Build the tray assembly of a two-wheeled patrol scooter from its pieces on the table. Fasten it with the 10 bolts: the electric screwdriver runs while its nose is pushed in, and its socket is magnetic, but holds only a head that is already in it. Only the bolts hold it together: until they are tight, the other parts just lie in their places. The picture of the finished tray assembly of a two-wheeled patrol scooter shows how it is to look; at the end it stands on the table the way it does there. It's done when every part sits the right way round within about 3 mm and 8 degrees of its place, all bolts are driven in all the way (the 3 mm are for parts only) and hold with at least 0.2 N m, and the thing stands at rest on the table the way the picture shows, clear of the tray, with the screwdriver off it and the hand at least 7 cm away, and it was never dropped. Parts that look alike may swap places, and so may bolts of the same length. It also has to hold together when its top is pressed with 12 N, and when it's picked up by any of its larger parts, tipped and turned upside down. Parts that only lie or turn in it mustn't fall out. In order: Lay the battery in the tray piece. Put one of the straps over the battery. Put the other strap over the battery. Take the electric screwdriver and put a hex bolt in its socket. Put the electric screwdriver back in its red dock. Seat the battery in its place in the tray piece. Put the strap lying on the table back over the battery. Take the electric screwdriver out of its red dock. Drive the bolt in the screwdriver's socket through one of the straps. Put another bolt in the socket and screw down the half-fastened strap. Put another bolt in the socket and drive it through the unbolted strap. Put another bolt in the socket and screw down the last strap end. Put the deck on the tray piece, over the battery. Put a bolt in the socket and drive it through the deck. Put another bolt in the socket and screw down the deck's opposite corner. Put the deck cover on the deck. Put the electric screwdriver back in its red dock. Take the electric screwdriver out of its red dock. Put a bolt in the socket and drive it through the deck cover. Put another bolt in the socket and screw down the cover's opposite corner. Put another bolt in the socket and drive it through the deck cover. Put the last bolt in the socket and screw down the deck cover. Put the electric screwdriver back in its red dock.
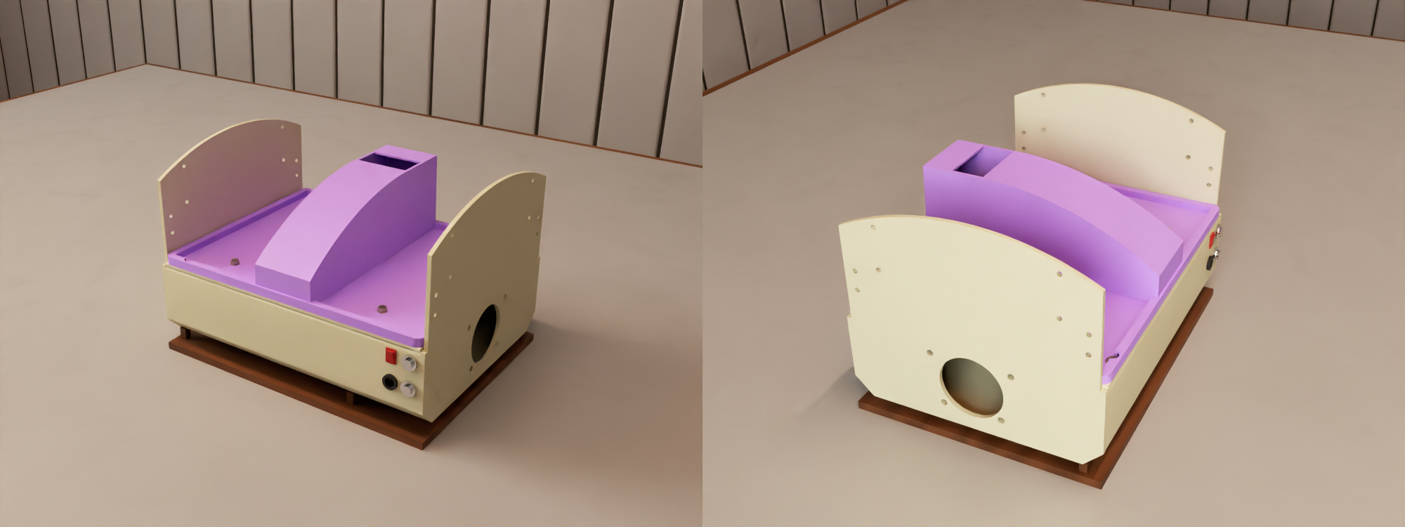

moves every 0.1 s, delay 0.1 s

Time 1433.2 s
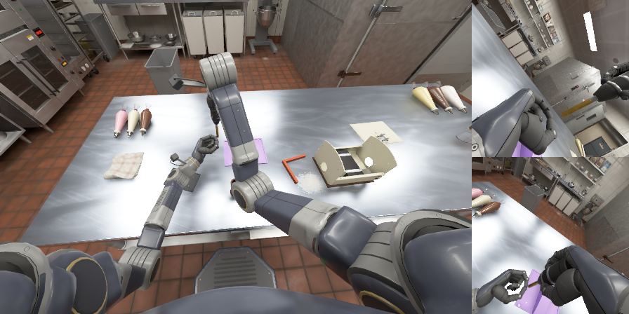C554 R483594364494600502491497600027t517528624i524569625m507571625r490543556l479542551e513603294 L482632366595485526527501404000t517460606i519450608m507456568r490459560l479460554e434634250

R532493509503500499500 L483507501493503526500e471492506
R536493510503501499500 L480509501493504531500i500501499m500500501r500500501l500500501
R536493511504501498500 L479510501493504533500t500500499i500498499m500500502r500500502l500500502
R536492513504500498500 L480510500493504533500t500502500i499495500m500499504r500501505
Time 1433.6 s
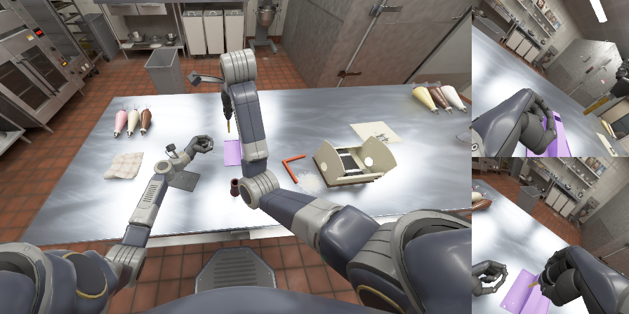C554 R497592369496600507492493599027t517528624i524569625m507571625r490543556l479542551e519605297 L474638367594527521522501402000t517460606i519449608m507456568r490459560l478460555e420629253

R537492514504500499500 L482511501494504533500t500503500i499494500r500501505l500500502
R535492512504500499500 L483512502495504534500t500506501i499493501m500500502r500501503
R528493510503500498500t501530488 L483512502495503534500m500500502r500500502l500500502e477477524
R518494507502500499500 L484511501496503533500t500503500
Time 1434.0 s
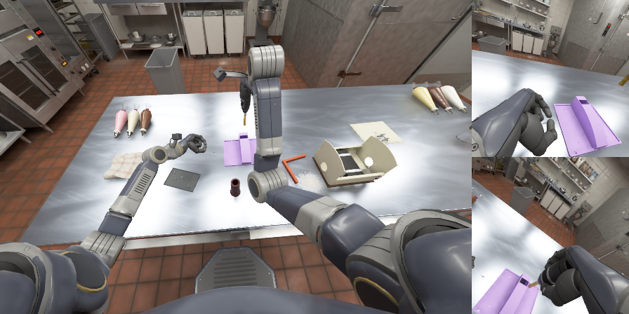C554 R512589376498599513492487599027t517528624i524569625m507571625r490543556l479542551e525605300 L464645367569571512515501401001t517464606i518442608m507456572r490460565l478460557e408620262

R508496502 L483512500496504533500m499500502l501501502
L485511499497503531500
L488508499498502525500m500501501
L493505499499502517500e498489515
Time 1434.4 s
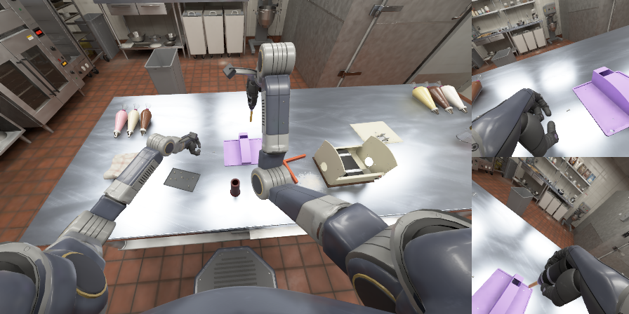C554 R515588377499599514491486599027t516528623i524569625m507571625r490543556l479542551e526604301 L456652367529595504510501401003t517466606i518440608m506456574r490460566l479460559e405613270

hold
L500500499
L501500499
hold
